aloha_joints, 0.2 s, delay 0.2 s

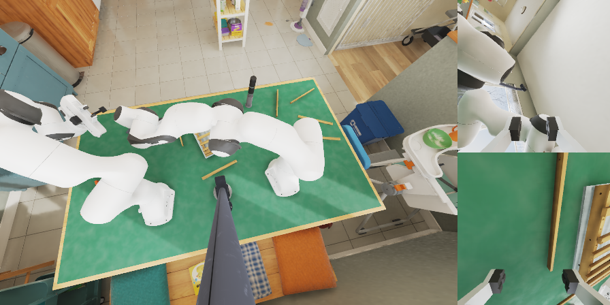R joints 70 66 -10 52 -4 82 57, 401 273 72, 6 -38 -92, 14 -91 38, 70. L joints -53 37 8 112 57 144 -19, 436 519 310, -16 -80 57, 66 35 67, 31. Camera -105 -11 887, 35 -7 -93, -21 -98 0
[-0.928, 0.652, 0.145, 1.956, 0.989, 2.517, -0.331, 0.38, 1.224, 1.146, -0.174, 0.902, -0.063, 1.434, 0.988, 0.88]

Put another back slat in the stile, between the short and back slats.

[-0.928, 0.651, 0.145, 1.957, 0.990, 2.517, -0.330, 0.38, 1.216, 1.151, -0.171, 0.890, -0.059, 1.439, 0.978, 0.38]
